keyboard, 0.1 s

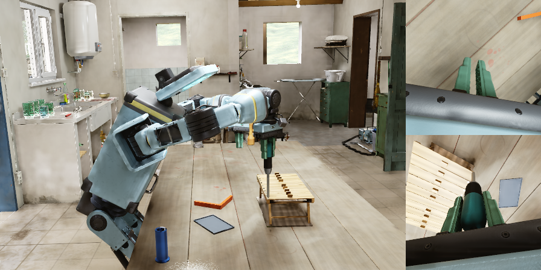R 231 367 1394, 0 100 -1, -76 0 -65, 31. L 174 457 1933, 0 94 -34, -77 -22 -59, 10. Base. Camera 1416, -1 20 98, 100 3 0

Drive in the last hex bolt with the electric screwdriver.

R> f1 w1 x31
